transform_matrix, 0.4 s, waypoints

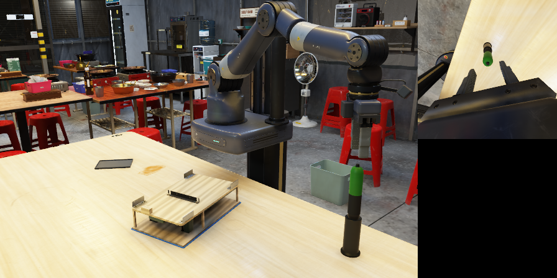R 179 633 1039, 0 2 -100, 68 73 1, 56. Base. Camera 979 1099 1332, -58 -76 -29, -79 61 -3
matrix: -0.732 0.681 0.003 0.179 0.681 0.732 0.016 0.633 0.009 0.014 -1.000 1.039; gripper: 0.056
base: 0.000 0.000 0.000

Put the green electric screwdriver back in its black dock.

done
